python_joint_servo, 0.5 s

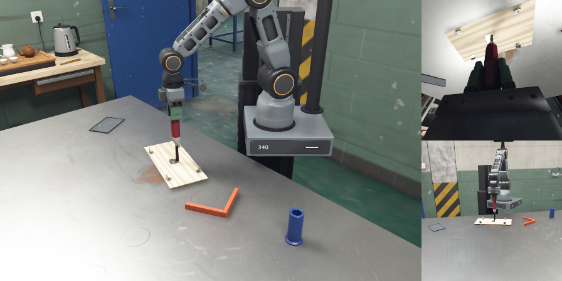R joints 72 11 120 0 49 -3, 174 -357 964, -1 0 -100, 93 35 0, 28. Torso joints 480. Base. Camera 1337 -185 1477, -88 -4 -47, -4 100 -2
arm.servo_j([1.260, 0.195, 2.088, -0.003, 0.856, -0.048])
arm.gripper.move(0.028)
torso.move(0.480)
base.move(0.000, 0.000, 0.000)

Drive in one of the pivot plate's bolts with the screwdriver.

arm.servo_j([1.257, 0.201, 2.094, -0.001, 0.848, -0.046])
arm.gripper.move(0.000)
base.move(0.000, 0.000, 0.001)
